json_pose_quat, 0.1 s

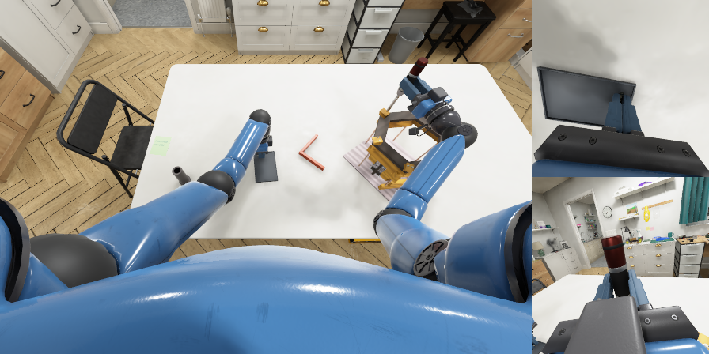R 664 -458 343, 94 35 2, 35 -94 0, 30. L 597 20 15, -1 0 -100, 100 9 -1, 5. Base. Head 0 64. Camera 92 0 826, 44 0 -90, 0 -100 0
{"right": {"position": [0.664, -0.458, 0.343], "rotation": [0.128, -0.689, -0.125, -0.702], "gripper": 0.030}, "left": {"position": [0.597, 0.020, 0.015], "rotation": [0.002, -0.675, -0.738, 0.002], "gripper": 0.005}, "base": [0.000, 0.000, 0.000], "head": [0.001, 1.119]}

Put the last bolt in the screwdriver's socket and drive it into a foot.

{"right": {"position": [0.664, -0.458, 0.342], "rotation": [0.129, -0.690, -0.124, -0.702], "gripper": 0.000}, "left": {"position": [0.596, 0.022, 0.015], "rotation": [0.003, -0.675, -0.738, 0.002], "gripper": 0.007}, "head": [0.004, 1.119]}
